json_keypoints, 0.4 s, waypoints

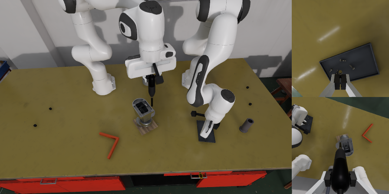R 455 12 437, 0 -1 -100, 26 -97 1, 33. L 491 319 63, 0 -14 -99, -85 52 -8, 2. Camera 969 -6 884, -67 -2 -74, 2 100 -4
{"right": {"points": [455.1, 12.3, 556.5, 448.6, 37.0, 436.4, 462.2, -14.0, 436.7]}, "left": {"points": [490.5, 335.7, 181.5, 481.7, 324.3, 61.9, 500.2, 313.0, 63.6]}}

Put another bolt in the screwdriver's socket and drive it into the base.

{"right": {"points": [447.3, 35.3, 559.2, 442.0, 55.2, 439.1, 453.0, 14.0, 439.4]}, "left": {"points": [468.2, 324.2, 219.4, 457.9, 265.1, 115.0, 476.9, 258.7, 118.7]}}
